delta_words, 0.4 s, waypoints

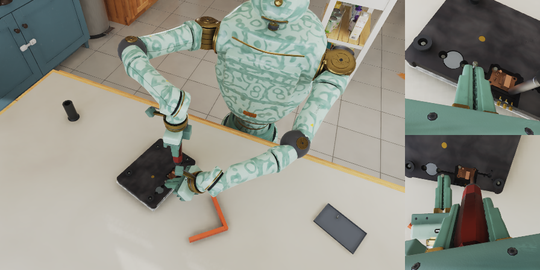R -51 735 534, 0 100 0, 22 0 98, 30. L -77 865 477, -71 64 30, 39 0 92, 2. Base. Camera 1671, 3 78 63, 100 -4 0

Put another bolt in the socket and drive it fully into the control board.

R left 1 up 1 near 1 tipaway 0 close 10 L down 6 near 2 tipright 1 open 3
